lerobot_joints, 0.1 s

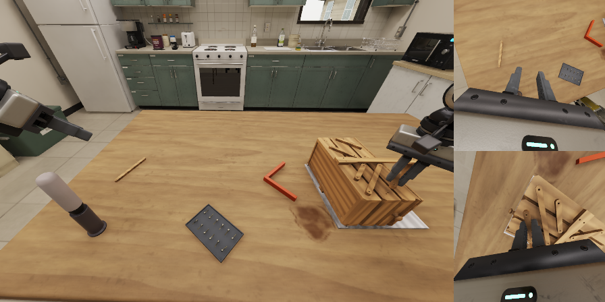R joints 68 75 -57 100 -93 103 -111, 407 -410 182, -1 1 -100, 71 71 0, 10. L joints 80 87 -57 116 -81 75 1, 429 336 291, 50 -29 -82, -50 -86 0, 32. Torso joints 360. Base. Camera 126 2 485, 78 2 -62, 2 -100 0
{"right_j1.pos": 68.0, "right_j2.pos": 74.8, "right_j3.pos": -56.7, "right_j4.pos": 100.1, "right_j5.pos": -92.8, "right_j6.pos": 102.8, "right_j7.pos": -111.5, "right_grip.pos": 9, "left_j1.pos": 79.7, "left_j2.pos": 86.7, "left_j3.pos": -57.3, "left_j4.pos": 116.3, "left_j5.pos": -80.8, "left_j6.pos": 75.2, "left_j7.pos": 0.7, "left_grip.pos": 29, "t1.pos": 359.8, "forward.pos": 0.0, "left.pos": 0.0, "turn_left.pos": 0.0}

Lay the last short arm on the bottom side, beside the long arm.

{"right_j1.pos": 66.4, "right_j2.pos": 75.5, "right_j3.pos": -57.3, "right_j4.pos": 100.5, "right_j5.pos": -93.6, "right_j6.pos": 100.4, "right_j7.pos": -112.9, "right_grip.pos": 0, "left_j1.pos": 79.7, "left_j2.pos": 86.6, "left_j3.pos": -57.3, "left_j4.pos": 116.3, "left_j5.pos": -80.8, "left_j6.pos": 75.2, "left_j7.pos": 0.9, "left_grip.pos": 29, "t1.pos": 359.8, "forward.pos": -0.1, "left.pos": 0.0, "turn_left.pos": 0.0}
